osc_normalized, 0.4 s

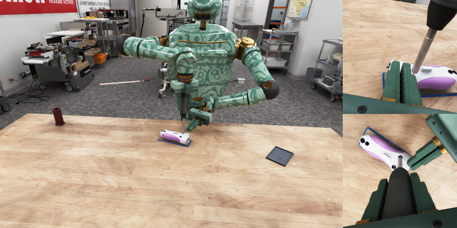R 489 -83 938, 0 0 -100, -50 87 0, 32. L 485 -50 825, 84 -49 -24, -50 -86 0, 3. Base. Camera 1326 -76 1326, -89 -6 -45, -8 100 1

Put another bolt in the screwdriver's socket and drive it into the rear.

[-0.004, 0.000, -0.053, 0.000, 0.000, 0.000, 0.60, 0.000, 0.000, 0.000, 0.000, 0.000, 0.000, 0.88, 0.000, 0.000, 0.000]
